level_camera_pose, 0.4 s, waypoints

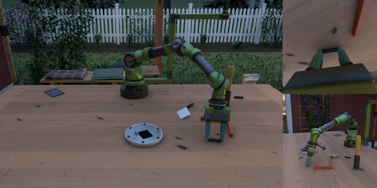R 296 517 803, -4 97 -26, 99 0 -16, 48. Camera 539, 0 38 92, 100 0 0
R574629451496597474599500484048

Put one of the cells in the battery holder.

R567623451496597477597498475044
